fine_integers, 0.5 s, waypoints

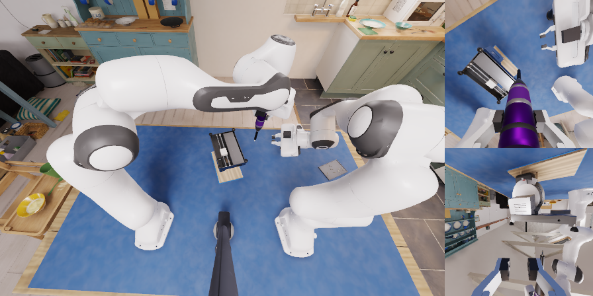R 435 -259 213, 17 95 -25, -98 17 1, 22. L 391 -142 431, 1 -1 -100, -42 -91 0, 37. Camera -89 3 901, 55 2 -83, 4 -100 0
43453,-25856,21251,-12429,14907,9725,2249,39052,-14214,43150,30623,-6795,218,3676

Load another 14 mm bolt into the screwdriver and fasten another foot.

42137,-38036,17748,-14629,17809,7665,49,30193,-10176,40193,30675,-6817,149,0
